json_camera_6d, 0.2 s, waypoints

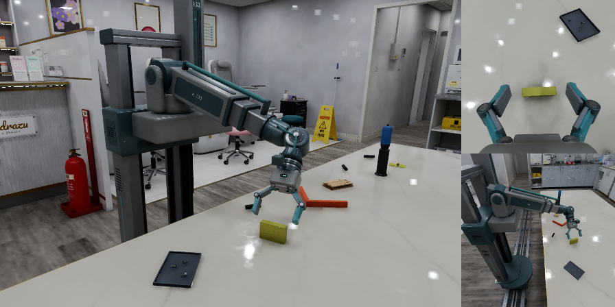R 109 164 770, -34 85 -39, -87 -13 47, 96. Base. Camera 425, 0 -96 -27
{"arm": {"position": [0.109, 0.164, 0.770], "rotation": [-0.348, -0.504, -0.790, -0.873, -0.133, 0.469], "gripper": 0.096}, "base": [0.000, 0.000, 0.000]}

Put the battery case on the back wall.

{"arm": {"position": [0.110, 0.166, 0.773], "rotation": [-0.348, -0.505, -0.790, -0.873, -0.132, 0.469], "gripper": 0.086}, "base": [0.000, 0.000, 0.000]}
